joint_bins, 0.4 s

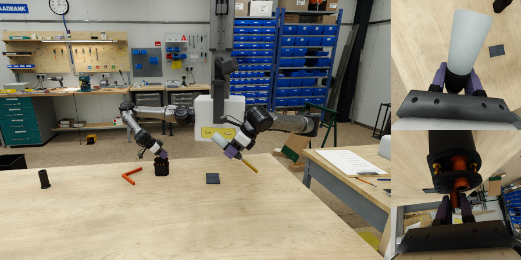R joints 49 96 -67 140 123 -69 -87, 223 -306 124, -34 58 -74, -87 -49 1, 20. L joints 101 33 -83 81 -56 81 -49, 574 92 329, -10 -57 -82, -98 18 0, 37. Torso joints 225. Base. Camera 1397 116 689, -93 -18 -32, -19 98 -1

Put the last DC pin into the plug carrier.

125 126 125 126 124 131 125 0 128 128 128 128 128 128 128 0 128 128 128 128
